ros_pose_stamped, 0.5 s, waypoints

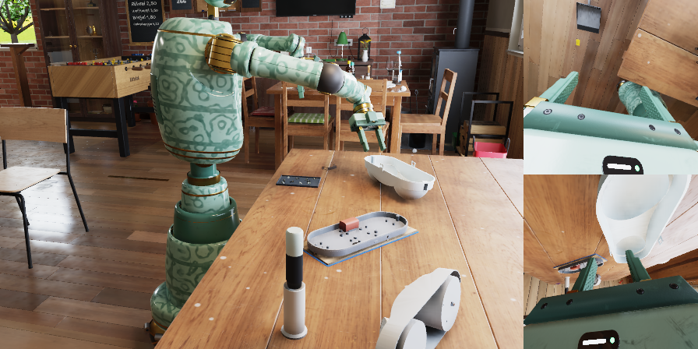R 536 -323 138, -1 -65 -76, 100 2 -3, 52. L 488 249 246, 15 0 -99, -37 -93 -5, 110. Base. Camera -212 -1621 542, 25 91 -32, 96 -27 -2
right_pose: {position: {x: 0.5362, y: -0.3229, z: 0.1384}, orientation: {x: 0.652, y: 0.676, z: -0.251, w: 0.235}}
right_gripper: {position: 0.0520}
left_pose: {position: {x: 0.4882, y: 0.2488, z: 0.2462}, orientation: {x: -0.979, y: 0.188, z: -0.075, w: 0.013}}
left_gripper: {position: 0.1098}
base: {forward: 0.0000, left: 0.0000, turn_left: 0.000}

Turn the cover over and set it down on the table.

right_pose: {position: {x: 0.5333, y: -0.3205, z: 0.1106}, orientation: {x: 0.649, y: 0.678, z: -0.251, w: 0.235}}
left_pose: {position: {x: 0.4883, y: 0.2488, z: 0.2462}, orientation: {x: -0.979, y: 0.188, z: -0.075, w: 0.013}}
